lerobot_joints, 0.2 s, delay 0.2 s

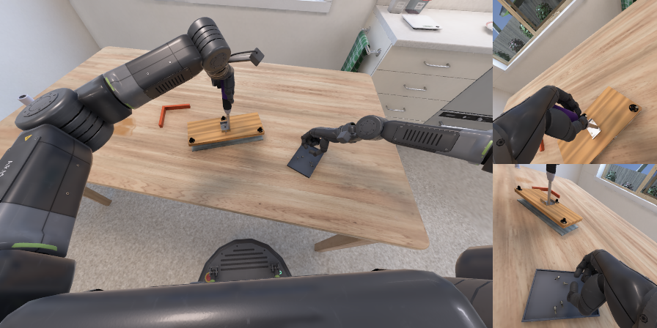R joints 96 65 -119 98 115 -25 -12, 482 -270 35, -13 28 -95, 87 49 2, 2, tips 17 35 106, 18 59 107, 6 43 74, -10 40 66, -22 39 60. L joints 90 18 -76 82 53 -82 56, 602 23 199, -2 1 -100, -100 10 2, 10, tips 26 -35 122, 23 -57 123, 5 -63 125, -11 -43 56, -22 -42 51. Torso joints 243. Base. Head -3 53. Camera 106 -7 558, 53 -3 -85, -6 -100 0
{"right_j1.pos": 96.2, "right_j2.pos": 65.5, "right_j3.pos": -118.9, "right_j4.pos": 97.6, "right_j5.pos": 115.3, "right_j6.pos": -25.1, "right_j7.pos": -12.4, "right_grip.pos": 2, "right_thumb_x.pos": 17.5, "right_thumb_y.pos": 34.5, "right_thumb_z.pos": 106.4, "right_index_x.pos": 18.3, "right_index_y.pos": 59.0, "right_index_z.pos": 107.4, "right_middle_x.pos": 6.1, "right_middle_y.pos": 43.3, "right_middle_z.pos": 74.3, "right_ring_x.pos": -9.6, "right_ring_y.pos": 40.4, "right_ring_z.pos": 66.3, "right_little_x.pos": -21.6, "right_little_y.pos": 39.4, "right_little_z.pos": 59.9, "left_j1.pos": 89.7, "left_j2.pos": 17.8, "left_j3.pos": -75.7, "left_j4.pos": 82.4, "left_j5.pos": 53.2, "left_j6.pos": -81.8, "left_j7.pos": 56.5, "left_grip.pos": 10, "left_thumb_x.pos": 26.5, "left_thumb_y.pos": -35.3, "left_thumb_z.pos": 121.6, "left_index_x.pos": 22.8, "left_index_y.pos": -57.0, "left_index_z.pos": 123.0, "left_middle_x.pos": 5.3, "left_middle_y.pos": -63.0, "left_middle_z.pos": 124.5, "left_ring_x.pos": -10.7, "left_ring_y.pos": -43.0, "left_ring_z.pos": 55.6, "left_little_x.pos": -22.1, "left_little_y.pos": -41.9, "left_little_z.pos": 50.8, "t1.pos": 243.5, "forward.pos": 0.0, "left.pos": 0.0, "turn_left.pos": 0.0, "pan.pos": -3.4, "tilt.pos": 52.8}

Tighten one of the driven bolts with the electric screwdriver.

{"right_j1.pos": 96.6, "right_j2.pos": 65.6, "right_j3.pos": -119.0, "right_j4.pos": 97.8, "right_j5.pos": 115.1, "right_j6.pos": -25.3, "right_j7.pos": -12.1, "right_grip.pos": 1, "right_thumb_x.pos": 17.5, "right_thumb_y.pos": 34.6, "right_thumb_z.pos": 106.4, "right_index_x.pos": 18.1, "right_index_y.pos": 59.1, "right_index_z.pos": 107.3, "right_middle_x.pos": 6.1, "right_middle_y.pos": 43.2, "right_middle_z.pos": 74.3, "right_ring_x.pos": -9.7, "right_ring_y.pos": 40.2, "right_ring_z.pos": 65.7, "right_little_x.pos": -21.5, "right_little_y.pos": 39.4, "right_little_z.pos": 59.5, "left_j1.pos": 85.7, "left_j2.pos": 16.7, "left_j3.pos": -70.6, "left_j4.pos": 82.1, "left_j5.pos": 49.5, "left_j6.pos": -85.6, "left_j7.pos": 53.7, "left_grip.pos": 0, "left_thumb_x.pos": 18.6, "left_thumb_y.pos": -53.7, "left_thumb_z.pos": 113.5, "left_index_x.pos": 21.3, "left_index_y.pos": -49.8, "left_index_z.pos": 120.1, "left_middle_x.pos": 5.2, "left_middle_y.pos": -50.0, "left_middle_z.pos": 118.6, "left_ring_x.pos": -10.1, "left_ring_y.pos": -42.7, "left_ring_z.pos": 55.9, "left_little_x.pos": -21.4, "left_little_y.pos": -41.2, "left_little_z.pos": 51.2, "t1.pos": 242.0, "forward.pos": 0.0, "left.pos": 0.0, "turn_left.pos": 0.0, "pan.pos": -3.4, "tilt.pos": 52.9}
